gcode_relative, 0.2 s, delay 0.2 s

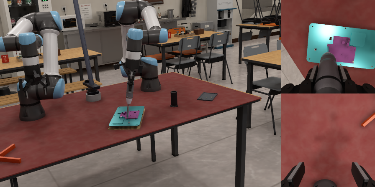R 378 -437 986, 0 -1 -100, 0 -100 1, 81. L 527 13 965, -6 -15 -99, -87 50 -2, 36. Camera 1955 -728 1427, -83 47 -30, 50 86 -6

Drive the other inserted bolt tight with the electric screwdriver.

T2 G91 G1 X-0.3 Y-1.7 Z-0.3 A0.2 B-0.2 C0.0 S26.4
